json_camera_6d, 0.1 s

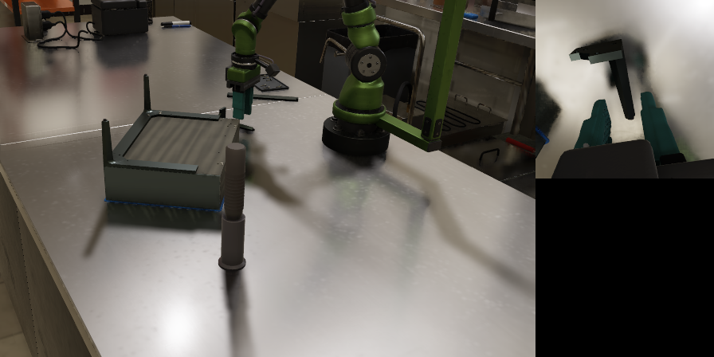R -66 -173 1590, -6 89 45, 42 -38 82, 32. Camera 604, 5 -89 -44
{"arm": {"position": [-0.066, -0.173, 1.590], "rotation": [-0.903, -0.244, 0.353, 0.424, -0.384, 0.820], "gripper": 0.032}}

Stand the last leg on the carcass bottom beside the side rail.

{"arm": {"position": [-0.066, -0.172, 1.592], "rotation": [-0.903, -0.244, 0.353, 0.424, -0.384, 0.820], "gripper": 0.032}}
